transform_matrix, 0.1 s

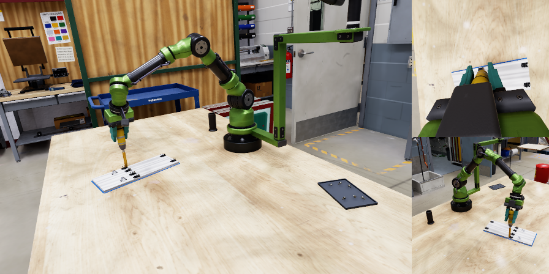R 509 -74 140, 9 -42 -90, -98 -22 0, 34. Camera 621 1013 473, -38 -86 -33, -90 43 -8
matrix: 0.202 -0.975 0.092 0.509 -0.882 -0.221 -0.416 -0.074 0.426 0.003 -0.905 0.140; gripper: 0.034

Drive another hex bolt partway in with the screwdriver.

matrix: 0.197 -0.975 0.101 0.507 -0.882 -0.221 -0.416 -0.075 0.428 -0.007 -0.904 0.140; gripper: 0.000
